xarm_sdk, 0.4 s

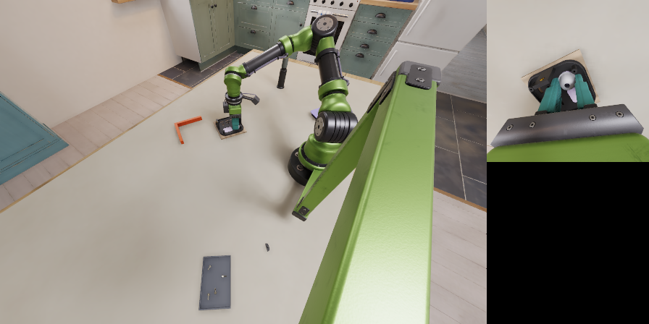R 376 -24 791, 3 -2 -100, -66 75 -3, 29. Camera 21 439 1297, 33 -49 -81, -83 -56 0
arm.set_servo_cartesian([375.7, -23.6, 790.7, -178.3, 0.5, -139.0])
arm.set_gripper_position(258)

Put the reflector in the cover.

arm.set_servo_cartesian([374.4, -24.2, 788.2, -178.5, 5.7, -139.0])
arm.set_gripper_position(233)
